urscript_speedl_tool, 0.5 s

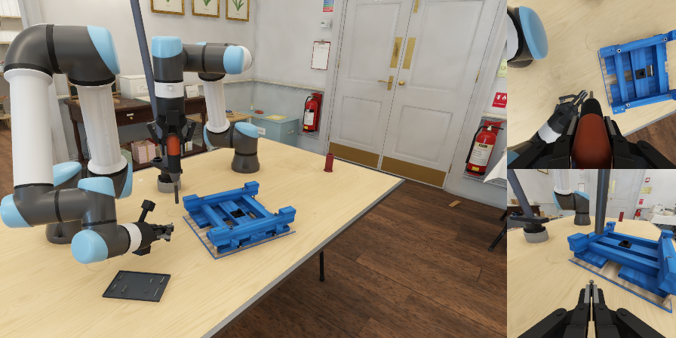R -245 548 822, 39 37 84, 91 -4 -41, 2. L -220 300 863, 0 100 1, 95 0 31, 36. Camera 624, 1 38 92, 100 -4 0

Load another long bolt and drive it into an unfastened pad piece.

speedl(in_tool([0.069, 0.001, 0.033, -0.08, 0.50, 0.10]), a=5) # right
rq_move(252) # right
speedl(in_tool([0.006, -0.008, 0.029, -0.01, 0.00, 0.03]), a=5) # left
rq_move(252) # left
